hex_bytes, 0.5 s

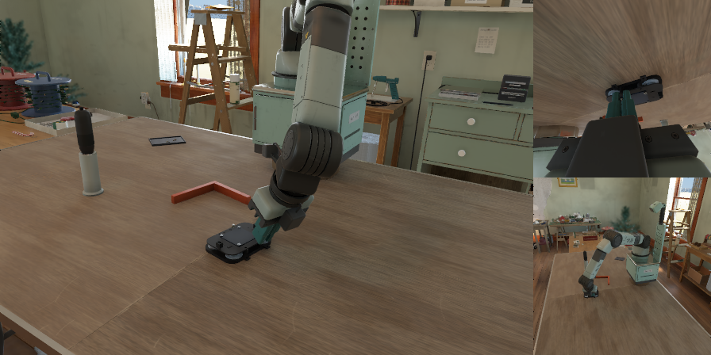R 4 374 663, -30 86 41, -80 0 -59, 6. Camera 414, 1 37 93, 100 -3 0

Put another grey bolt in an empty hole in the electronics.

82C80081B800800800FF8
